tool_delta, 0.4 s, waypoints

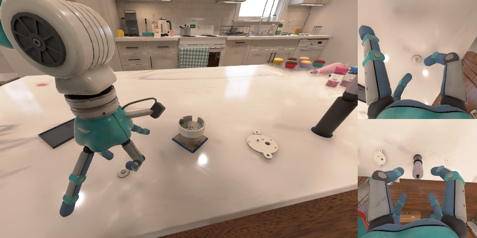R 432 -8 299, 1 100 1, 86 0 -50, 74, tips 0 -44 123, 44 0 123, 0 43 123, -43 0 123. L -120 224 164, -1 100 0, 91 0 -41, 38, tips 0 26 111, 93 0 111, 0 -25 111, -96 0 108. Base. Head -5 35. Camera 261, 0 57 82, 100 0 0

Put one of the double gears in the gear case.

R499500500501499500501t500500500i500500500m500500500r500500500 L500500508500500561499t500500500i503500497m500500500r500500500 B499500500 E501500
